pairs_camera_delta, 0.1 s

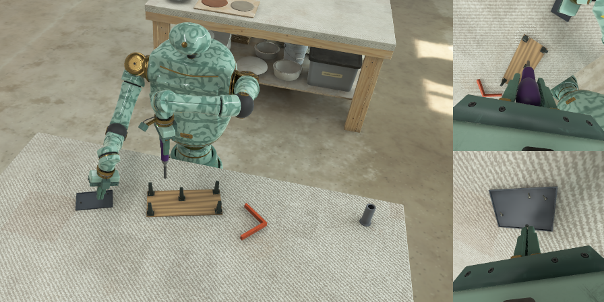R -510 181 1880, -30 78 55, 88 1 48, 2. L -232 -11 1740, -8 76 65, -38 -62 68, 35. Base. Camera 1441, 7 -76 -65

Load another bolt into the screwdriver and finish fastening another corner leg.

R: position x=+18 y=-9 z=+3 rotation rx=-2.2 ry=-17.0 rz=+4.3 grip=-2 | L: position x=+0 y=-1 z=+0 grip=-10 | base forward=+0 left=+0 turn_left=+0.0
